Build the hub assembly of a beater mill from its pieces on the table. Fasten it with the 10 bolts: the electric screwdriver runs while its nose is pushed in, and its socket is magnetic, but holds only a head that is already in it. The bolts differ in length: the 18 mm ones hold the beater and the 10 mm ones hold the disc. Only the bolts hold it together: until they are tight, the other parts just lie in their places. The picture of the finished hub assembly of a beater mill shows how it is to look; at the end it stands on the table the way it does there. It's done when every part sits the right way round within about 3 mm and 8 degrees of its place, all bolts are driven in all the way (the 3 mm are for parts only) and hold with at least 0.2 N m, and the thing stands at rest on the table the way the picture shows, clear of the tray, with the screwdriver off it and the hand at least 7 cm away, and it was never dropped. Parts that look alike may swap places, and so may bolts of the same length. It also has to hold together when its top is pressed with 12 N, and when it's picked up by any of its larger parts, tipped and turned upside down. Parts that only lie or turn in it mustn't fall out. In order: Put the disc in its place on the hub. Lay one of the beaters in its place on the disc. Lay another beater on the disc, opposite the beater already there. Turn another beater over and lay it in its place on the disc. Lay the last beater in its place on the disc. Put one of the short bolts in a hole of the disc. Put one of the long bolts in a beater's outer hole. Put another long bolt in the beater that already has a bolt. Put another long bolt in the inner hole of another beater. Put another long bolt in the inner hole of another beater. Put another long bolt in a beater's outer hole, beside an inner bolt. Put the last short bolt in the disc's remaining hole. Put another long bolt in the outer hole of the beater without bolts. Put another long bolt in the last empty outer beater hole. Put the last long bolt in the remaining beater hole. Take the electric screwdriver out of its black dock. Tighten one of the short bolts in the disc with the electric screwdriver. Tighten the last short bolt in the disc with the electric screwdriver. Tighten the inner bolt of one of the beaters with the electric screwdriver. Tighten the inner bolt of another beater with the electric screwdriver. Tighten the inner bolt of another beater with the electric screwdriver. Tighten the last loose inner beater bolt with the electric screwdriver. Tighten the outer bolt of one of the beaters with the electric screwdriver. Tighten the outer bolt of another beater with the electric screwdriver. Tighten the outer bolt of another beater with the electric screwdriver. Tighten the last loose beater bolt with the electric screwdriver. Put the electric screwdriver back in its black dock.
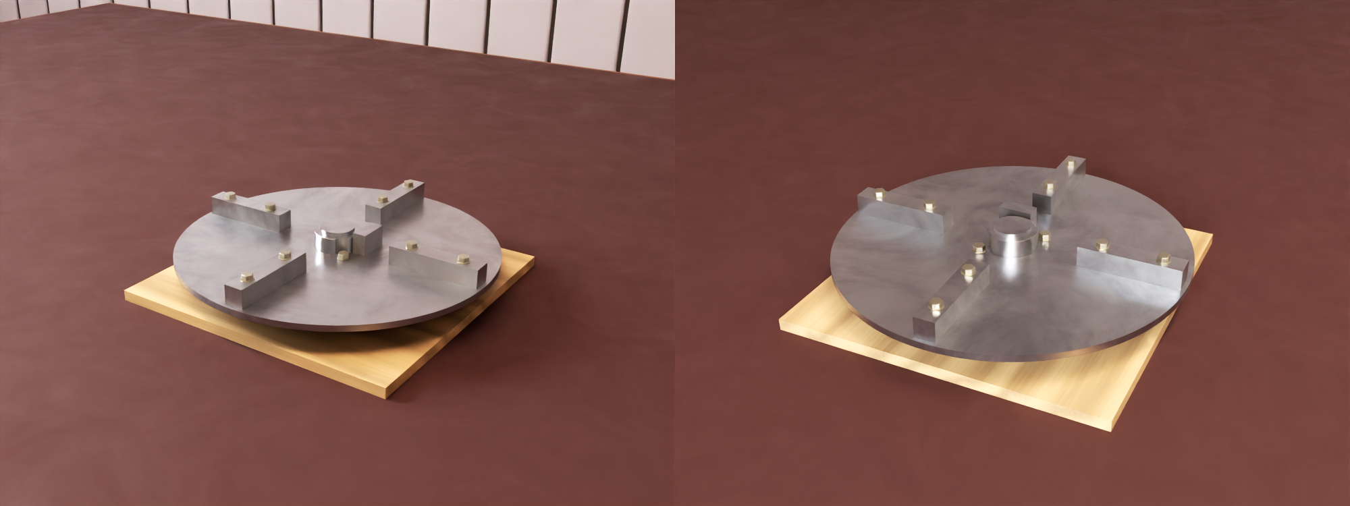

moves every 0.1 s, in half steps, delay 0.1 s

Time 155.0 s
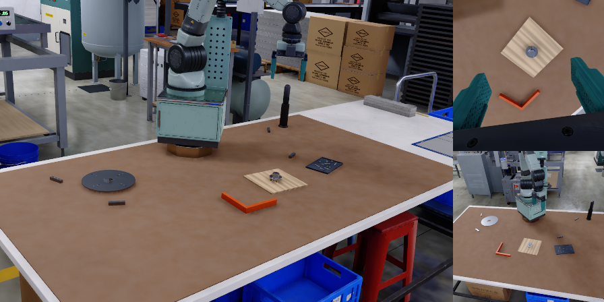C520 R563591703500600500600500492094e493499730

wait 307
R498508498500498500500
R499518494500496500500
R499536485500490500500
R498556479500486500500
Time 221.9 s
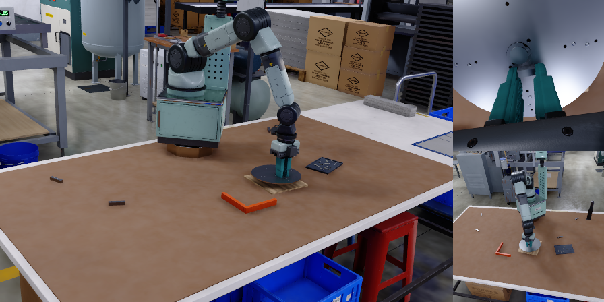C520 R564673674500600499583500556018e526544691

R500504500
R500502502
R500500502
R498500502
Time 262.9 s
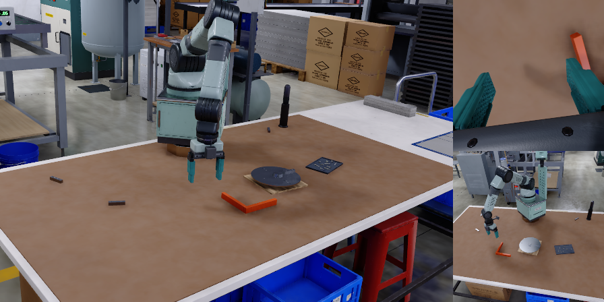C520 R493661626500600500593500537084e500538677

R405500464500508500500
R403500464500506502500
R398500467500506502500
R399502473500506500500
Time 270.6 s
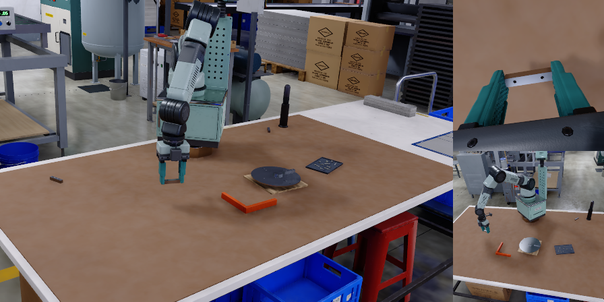C520 R472663623500600500594501534051e486540671

R592500537502492500500
R590500541500490500500
R587500542500492500500e557488532
R591500545500492500500
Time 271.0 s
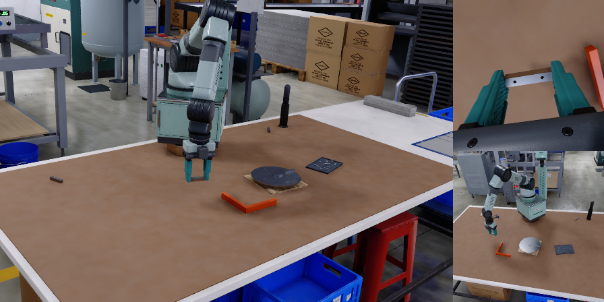C520 R491663631499600500592501539051e498537677

R589500546500492500500
R584498550500492498500
R583498554500492498500
R583500554500492500500
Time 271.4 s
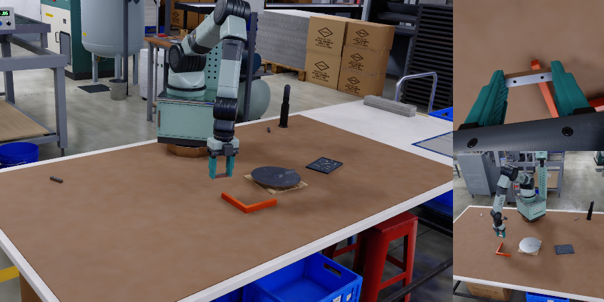C520 R510663642500600500590500544051e510535684

R581500555500492500500
R580502559500492500500
R576504558500492500500
R574508560502492500500e550506545
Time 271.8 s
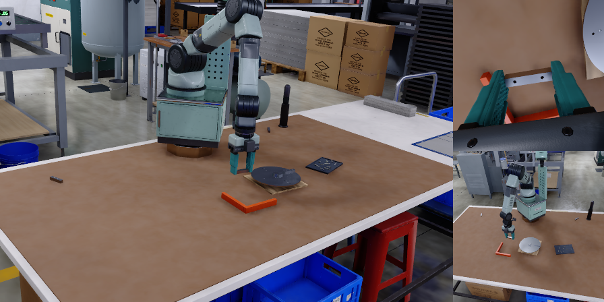C520 R528663654500600500587500550051e520533693

R567518561502492500500
R557528552500494500500
R543532539500494498500
R527530526
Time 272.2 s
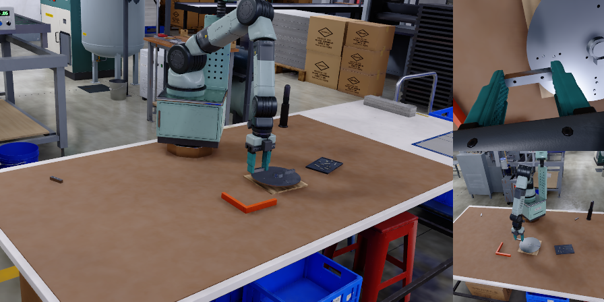C520 R542667666499600500584501554051e530536702

R514522513
R507516506
hold
hold
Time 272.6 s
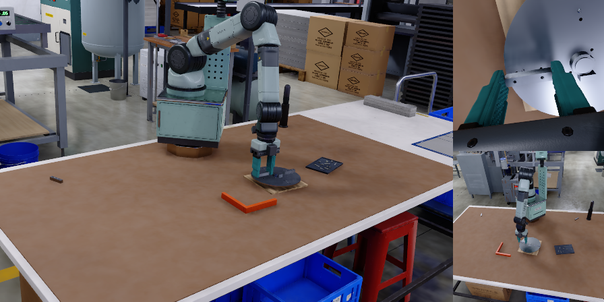C520 R546672670500600500583500556051e533539701

hold
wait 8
R500502500
R500504498
R500504498
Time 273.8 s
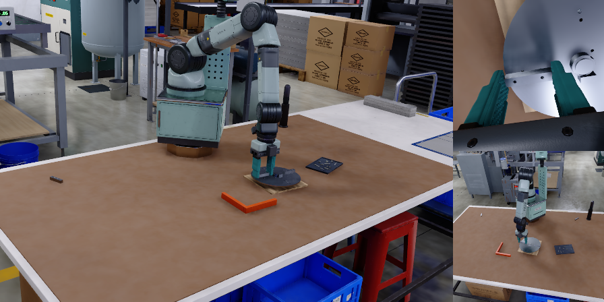C520 R546672670500600500583500556051e533540701

R500504500
R500506500
hold
R498504500
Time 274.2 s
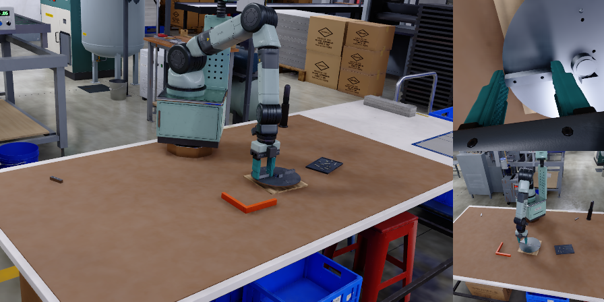C520 R546673670500600500583500556051e533540701

hold
R500502500
hold
R500502500
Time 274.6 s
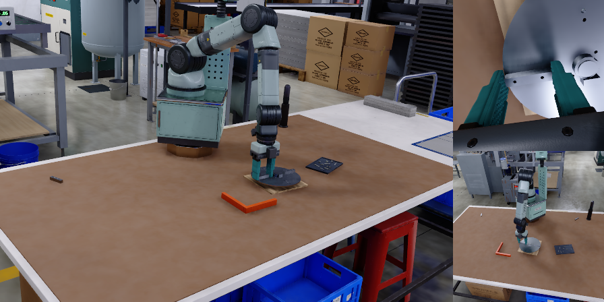C520 R546674670500600500583500556051e533541700

hold
R500502500
R500502500
R500502500
R500504500
hold
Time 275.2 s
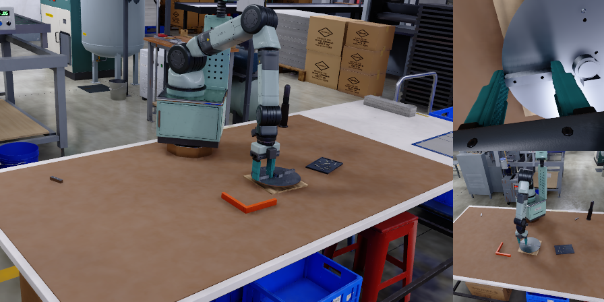C520 R546675670500600500583500556051e533541700

R500500500
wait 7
R500500500500500500515
R500500500500500500507
hold
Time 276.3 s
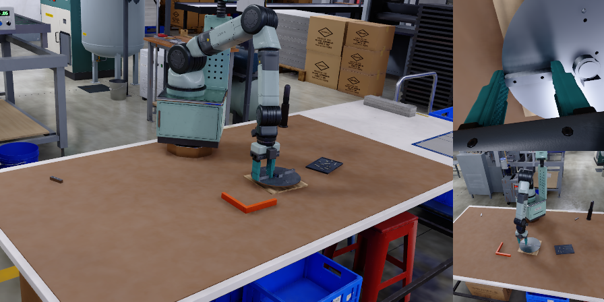C520 R546675670500600500583500556052e533541700

hold
hold
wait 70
R500496500
R500490500
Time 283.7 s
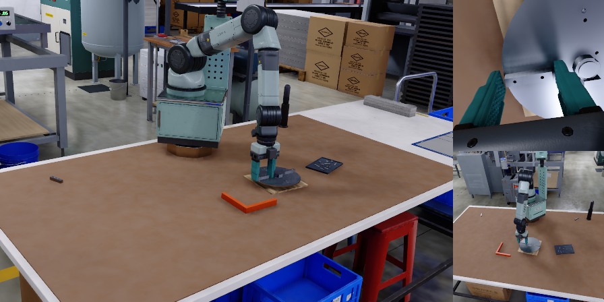C520 R546675670500600500583500556058e533541700

R496480497
R489470494500502502500
R475460483500506502500
R458458473500510500500
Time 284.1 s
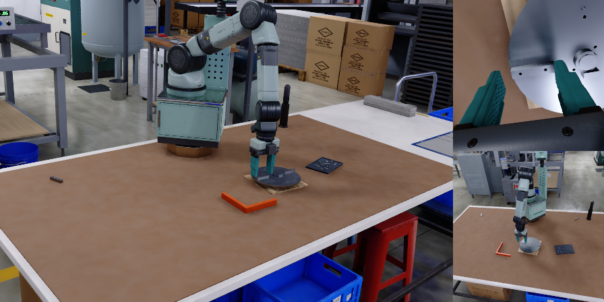C520 R544670669499600500584500555058e532538702

R440462461500514500500
R426470454500516500500
R418480453500518500500
R410488451500520500500
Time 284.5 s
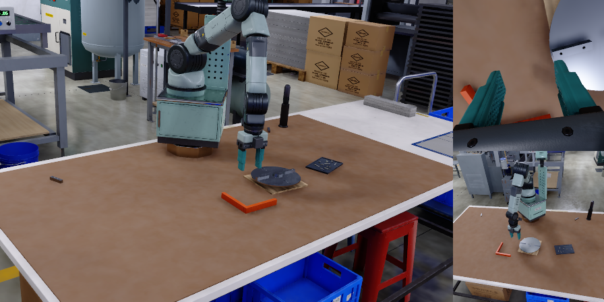C520 R531662660500600500589500546058e524532698

R410494453500520500500
R411498457500518500507
R406500459500518500500
R404500460500518502511e452504466
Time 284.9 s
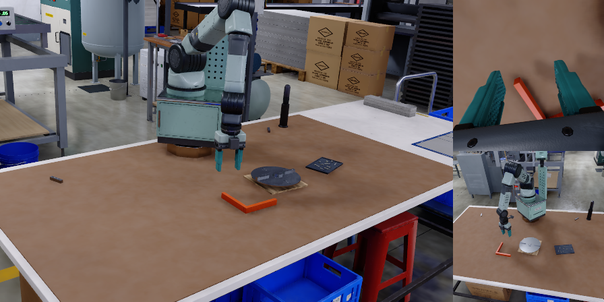C520 R512661650500600500595500532059e512530690

R405500464500518502500
R405500466500518500503
R402500470500518500500
R400500472500518500504
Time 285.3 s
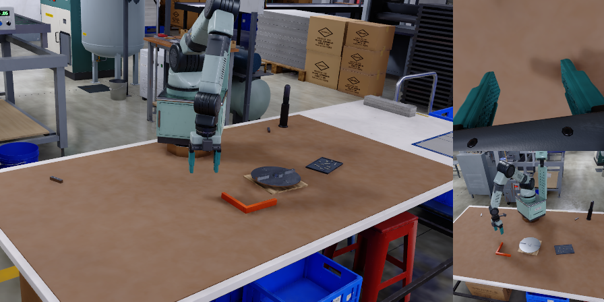C520 R491661643500600500598500519072e500531682

R403500476500518500500e447508477
R398500479500518500504
R401502484500518500500
R399502484500518502504
